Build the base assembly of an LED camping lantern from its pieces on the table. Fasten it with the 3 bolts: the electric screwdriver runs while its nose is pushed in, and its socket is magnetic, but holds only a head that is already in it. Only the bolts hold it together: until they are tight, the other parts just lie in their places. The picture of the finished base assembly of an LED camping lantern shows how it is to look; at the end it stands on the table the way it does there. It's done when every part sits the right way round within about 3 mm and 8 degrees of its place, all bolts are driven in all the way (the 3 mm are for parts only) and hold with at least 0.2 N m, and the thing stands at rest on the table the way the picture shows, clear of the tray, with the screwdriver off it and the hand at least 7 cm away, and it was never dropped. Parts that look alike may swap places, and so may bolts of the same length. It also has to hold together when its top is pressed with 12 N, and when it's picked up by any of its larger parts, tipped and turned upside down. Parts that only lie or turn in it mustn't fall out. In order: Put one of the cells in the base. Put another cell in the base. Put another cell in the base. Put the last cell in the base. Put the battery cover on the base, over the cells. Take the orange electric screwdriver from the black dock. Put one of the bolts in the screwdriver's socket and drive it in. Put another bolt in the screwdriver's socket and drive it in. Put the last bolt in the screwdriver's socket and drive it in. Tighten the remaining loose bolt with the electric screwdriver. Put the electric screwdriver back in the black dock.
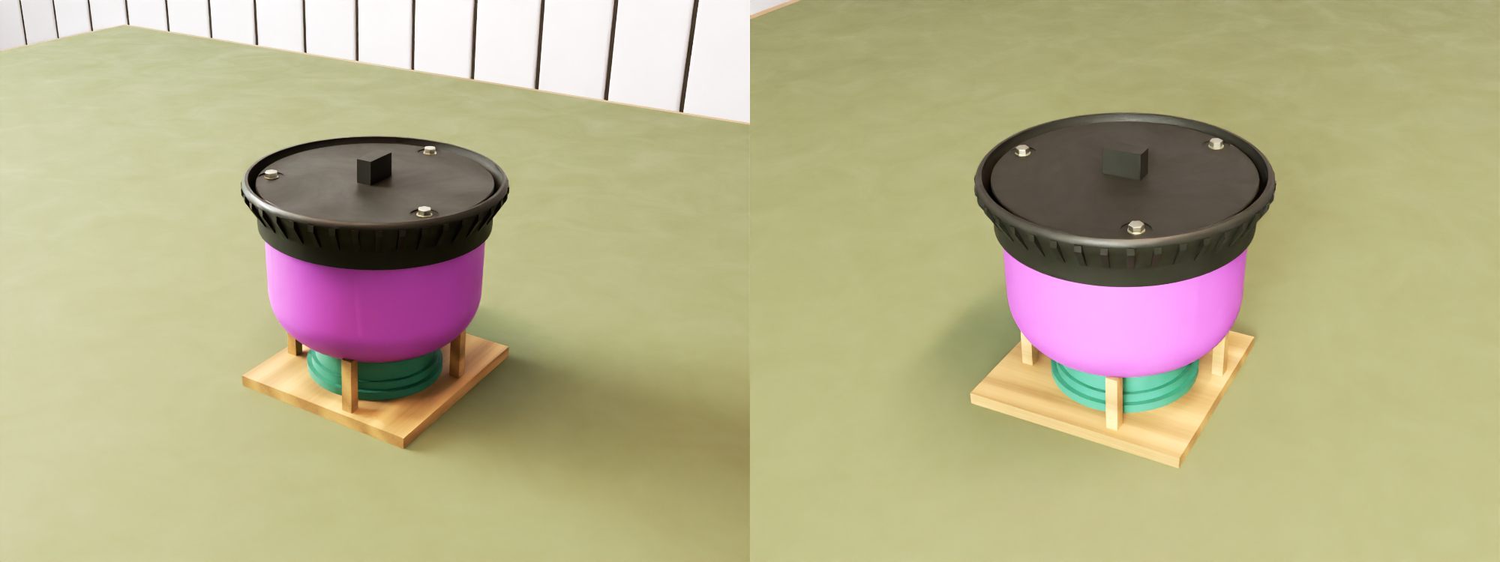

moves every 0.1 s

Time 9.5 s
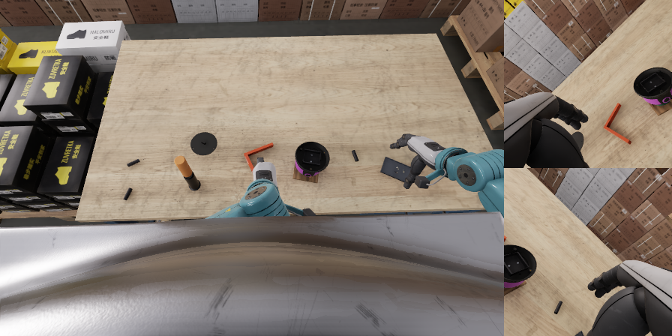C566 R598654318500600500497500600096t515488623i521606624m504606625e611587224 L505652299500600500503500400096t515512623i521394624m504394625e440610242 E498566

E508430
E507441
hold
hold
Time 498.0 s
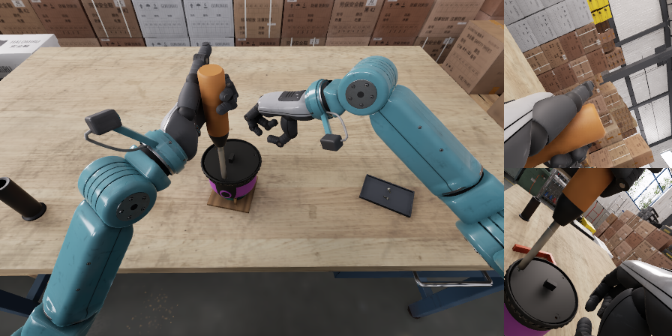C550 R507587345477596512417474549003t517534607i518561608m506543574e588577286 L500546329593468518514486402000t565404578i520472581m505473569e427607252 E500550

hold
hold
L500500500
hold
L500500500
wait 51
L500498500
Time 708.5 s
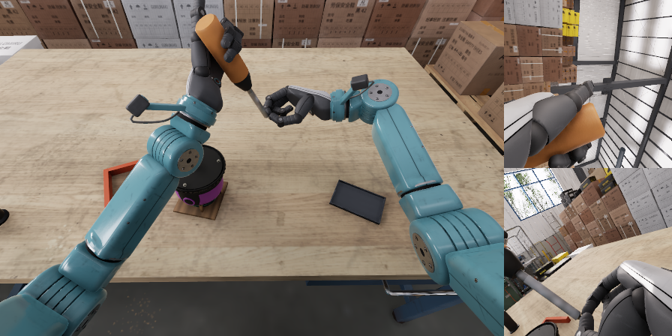C550 R509585355415529456454500589000t517539606i519551609m507545563e573586285 L499533345569428499507508401000t565404578i520472580m504474567e431602269 E500550

R499501500498499504500
R499501500498500505500
R499501499498500504500
hold
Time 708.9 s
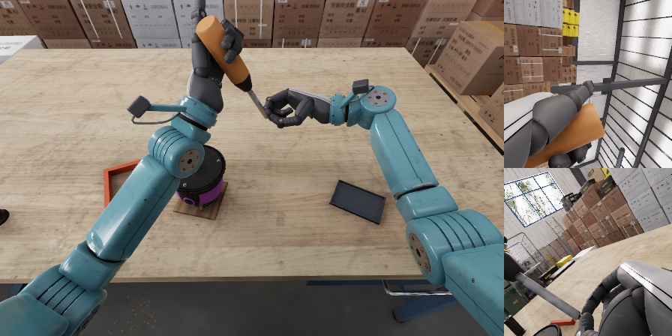C550 R509586355414522455454500589000t517539606i519551609m507545563e572587285 L499533345569428499507508401000t565404578i520472580m504474567e431602269 E500550

hold
R500499500
hold
Ri502488491
hold
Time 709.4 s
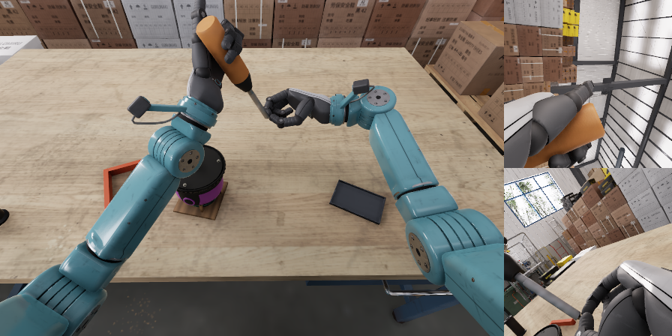C550 R509586355414522455454500589000t517540606i519551609m507545563e572587285 L499533345569427499507508401000t565404578i520472580m504474567e431602269 E500550

R499499499
Rt503512494
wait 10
Rt503511494
hold
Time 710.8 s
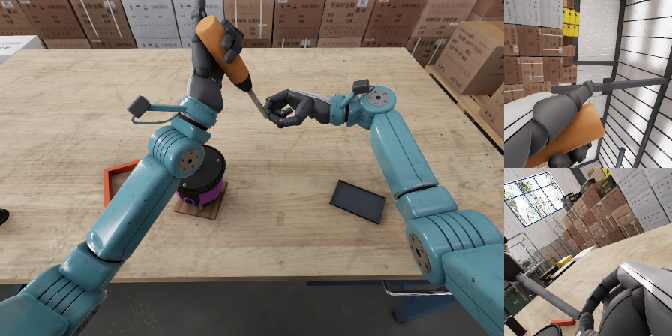C550 R509586355414522455454500589000t517540606i520552609m507545563e572587285 L499533345569428499507508401000t565404578i520472580m504474567e431602269 E500550

hold
hold
Ri502487490
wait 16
Rt504511494
hold
hold
Rt503511494
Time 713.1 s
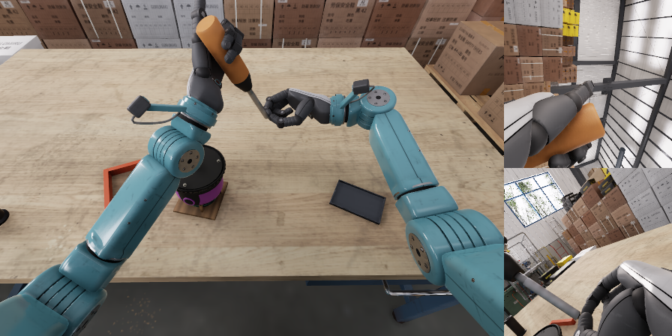C550 R509586355414522455454500589000t518539606i520551609m507545563e572587285 L499533345569428499507508401000t565404578i520472580m504474567e431602269 E500550

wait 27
Rt502511494
hold
hold
hold
hold
hold
hold
hold
hold
Ri502487489
hold
hold
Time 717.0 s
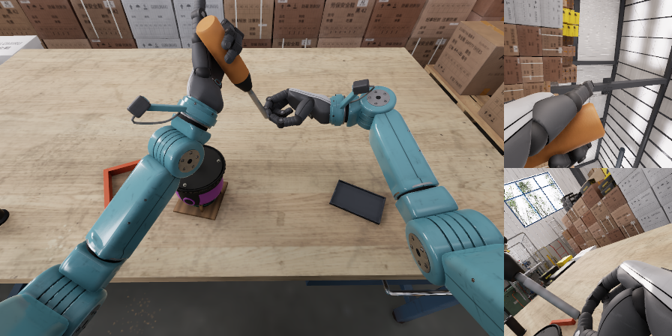C550 R509586355414522455454500589000t518539606i520551608m507545563e572587285 L499533345569428499507508401000t565404578i520472580m504474567e431602269 E500550

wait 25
R500500500
hold
R500501500
R500501500
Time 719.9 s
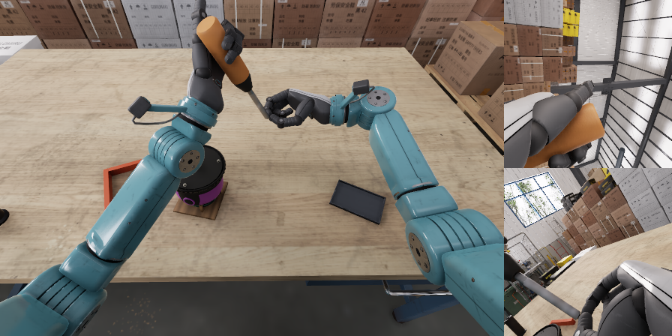C550 R509586355414522455454500589000t518539606i520551608m507545563e572587285 L499534345569427499507508401000t565404578i520472580m504474567e431602269 E500550

R501502500
hold
hold
R501501500
hold
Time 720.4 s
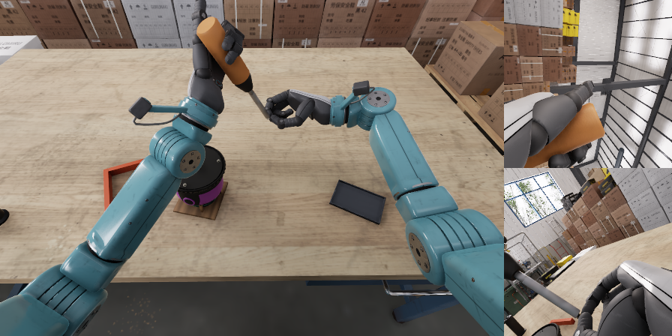C550 R509586355414522455454500589000t519539606i520551608m507545563e572587285 L499534345568427499507508401000t565404578i520472580m504474567e431602269 E500550

hold
hold
hold
hold
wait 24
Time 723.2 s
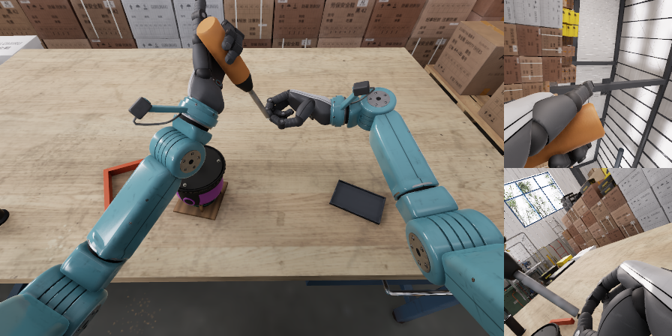C550 R509587355414522455454500589000t519539606i520551608m507545563e572587285 L499534345568427499507508401000t565404578i520472580m504474567e431602269 E500550

hold
hold
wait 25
Rt501511495
hold
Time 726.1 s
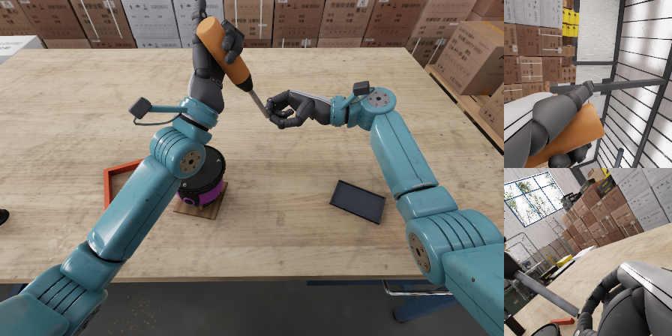C550 R509587355414522455454500589000t519539606i520551608m507545563e572587285 L499534345568427499507508401000t565404578i520472580m504474567e431602269 E500550

hold
Rt501511494
hold
hold
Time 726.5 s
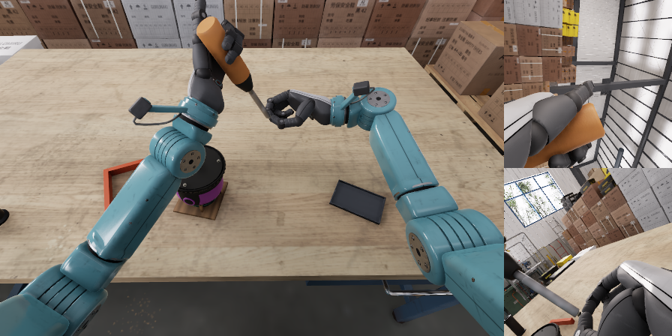C550 R509587355414522455454500589000t518540606i520550607m507545563e572587285 L499534345568427499507508401000t565404578i520472580m504474567e431602269 E500550

Ri502491494
Rt500508496i501493496m500500501
Rt500505498i501496498m500499502
Rt500503498i501497498m500499504
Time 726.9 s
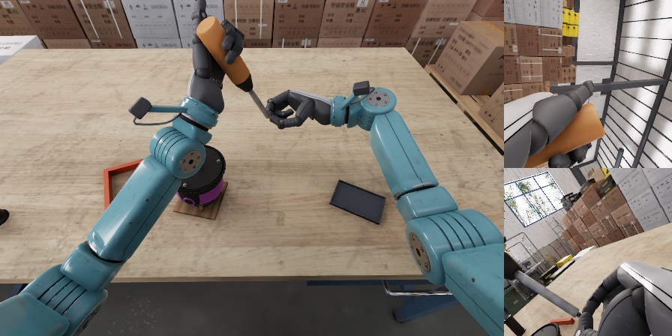C550 R509587355414522455454500589000t518540607i519550607m507545563e572587285 L499534345568427499507508401000t565404578i520472580m504474567e431602269 E500550

Rm500499504
Rm500500504
hold
Rm500500502
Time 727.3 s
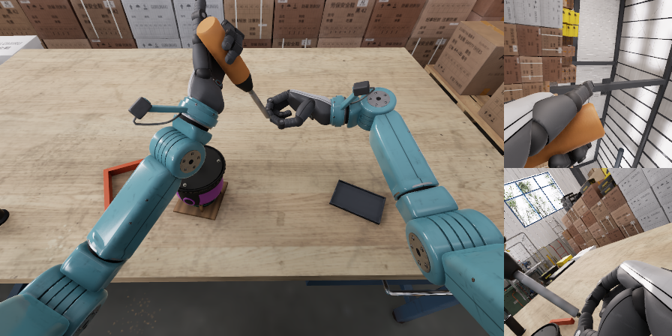C550 R509587355414522455454500589000t518540607i520550607m507544569e572587285 L499534345568427499507508401000t565404578i520472580m504474567e431602269 E500550

hold
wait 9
R500501500
R501502501
R503504502
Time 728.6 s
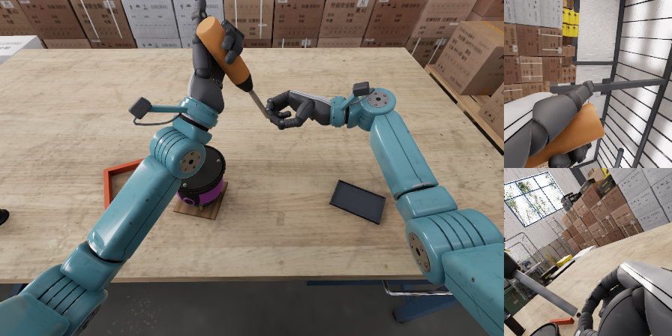C550 R510587355414522455454500589000t518540607i520550607m507544569e572587285 L499534345568427499507508401000t565404578i520472580m504474567e431602269 E500550

R506506503
R510507504
R514506506
R516506503503499498500
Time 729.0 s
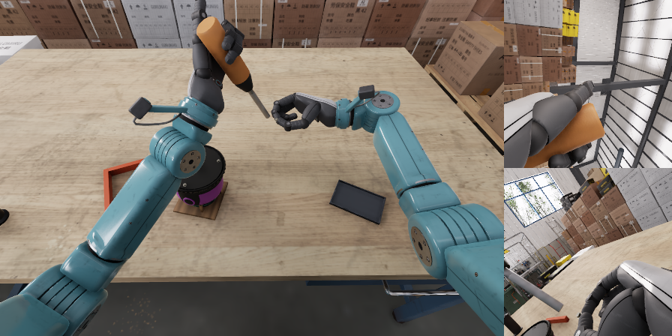C550 R514590357414523455454500589000t518540607i520550607m507544569e572585286 L499534345568427499507508401000t565404578i520472580m504474567e431602269 E500550

R516506497508497494500
R517508491511495491500
R519509488513494490500
R520510487514494489500
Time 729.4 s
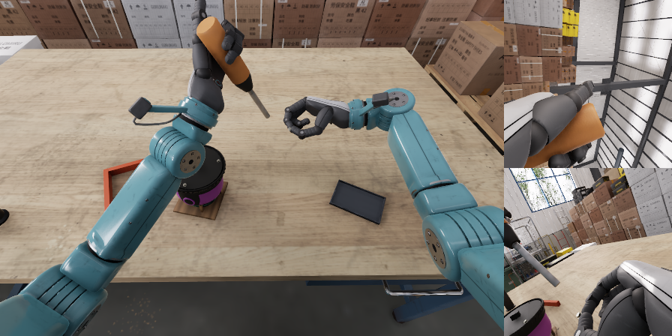C550 R522594354421541454447492584000t518540607i520550607m507544569e577585285 L499534345568427499507508401000t565404578i520472580m504474567e431602269 E500550

R521509488514493489500
R520509487513492489500
R520510487512492489500e518498495
R520510487512491490500
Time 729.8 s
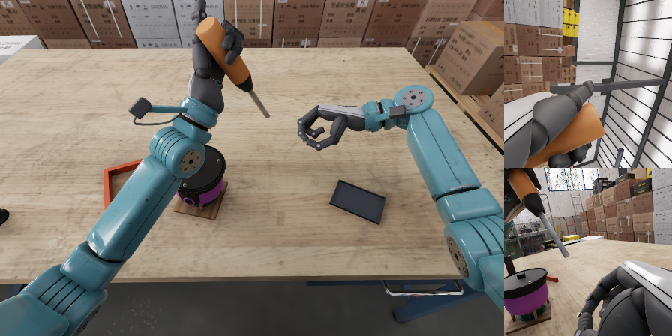C550 R531599348434561456436486576000t518540607i520550607m507544569e584585282 L499534345568427499507508401000t565404578i520472580m504474567e431602269 E500550

R521509487512490490500
R521510486512490490500
R522510486511490490500
R522511486511489490500
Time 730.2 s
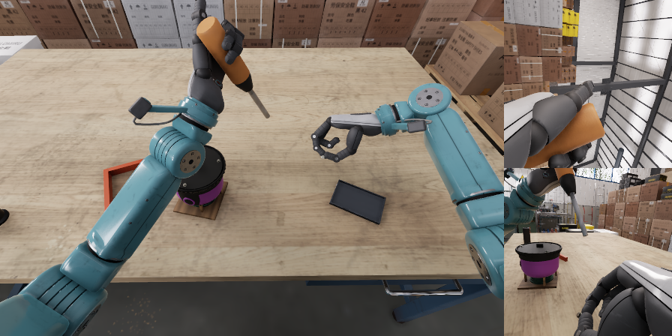C550 R541604343450577460424484563000t518540607i520550607m507544569e591585280 L499534345568427499507508401000t565404578i520472580m504474567e431602269 E500550

R521511487510489490500
R521512486510488490500
R521512485509487490500
R521513485509487490500
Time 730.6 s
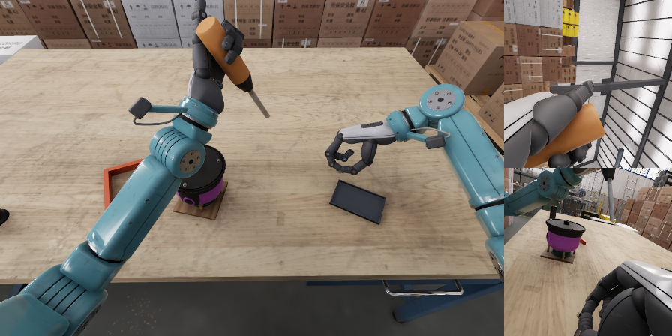C550 R550609337469588465412488546000t518540607i520550607m507544569e596584277 L499534345568427499507508401000t565404578i520472580m504474567e431602269 E500550

R522514486508487490500
R521515486507486491500
R521515487507486492500
R518516489506487493500
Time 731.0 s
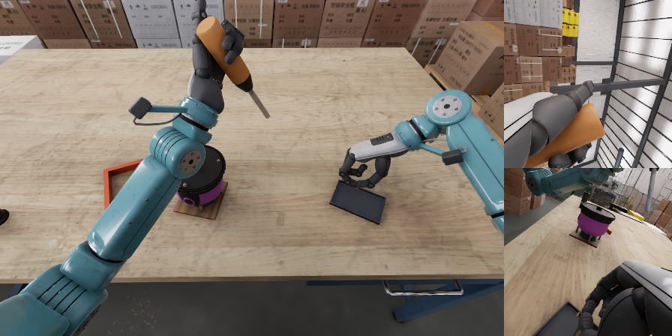C550 R560616332488595471404496527000t518540607i520550607m507544569e601584273 L499534345568427499507508401000t565404578i520472580m504474567e431602269 E500550

R514516491504490495500
R509515494502494497500
R505513496501497498500
R501509498
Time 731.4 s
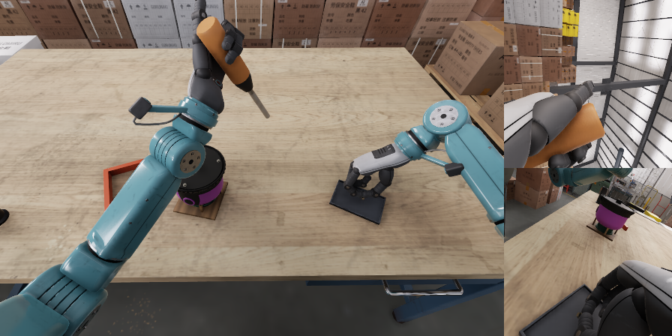C550 R563622329494596473402499519000t518540607i520550607m507544569e602584272 L499534345568427499507508401000t565404578i520472580m504474567e431602269 E500550

R500504500
hold
hold
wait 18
R500501500
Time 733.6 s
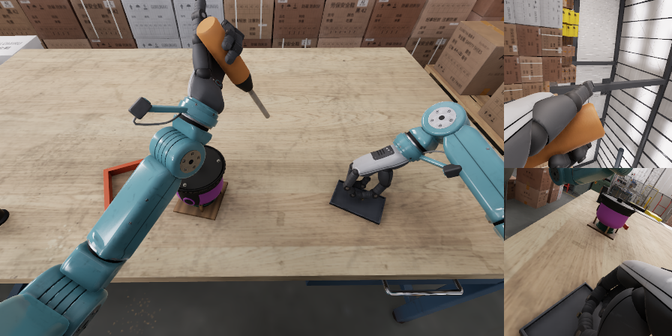C550 R563623329494596473402499519000t518540607i520550607m507544569e602584272 L499534345568427499507508401000t565404578i520472580m504474567e431602269 E500550

R500503500
R500504500
R500505500
R500505499
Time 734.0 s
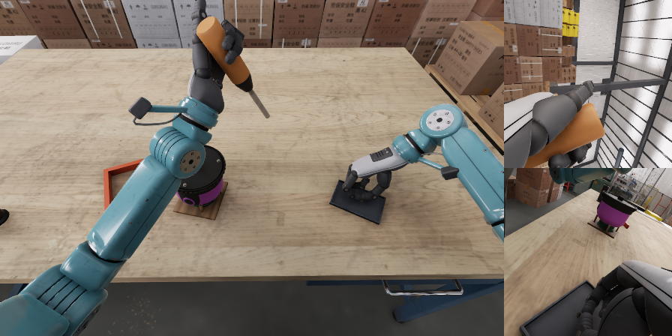C550 R563625329494596473402499519000t518540607i520550607m507544569e601585272 L499534345568427499507508401000t565404578i520472580m504474567e431602269 E500550

R500504499
R500503500
R500503500
R500503500
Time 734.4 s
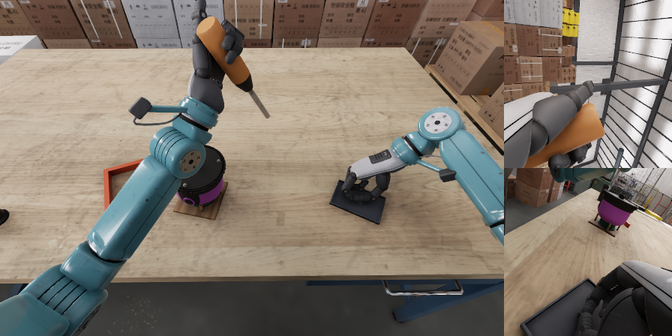C550 R563626329494596473402499519000t518540607i520550607m507544569e601585271 L499534345568427499507508401000t565404578i520472580m504474567e431602269 E500550

hold
R500502500
R500503500
R500503500
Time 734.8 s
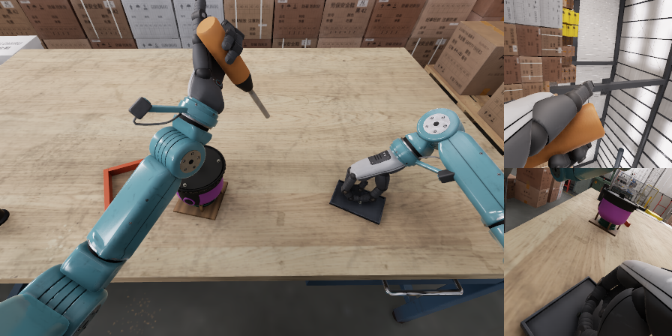C550 R563627330494596473402499519000t518540606i520550607m507544569e601585272 L499534345568427499507508401000t565404578i520472580m504474567e431602269 E500550

R500500500t500504498
hold
hold
Rt500504498
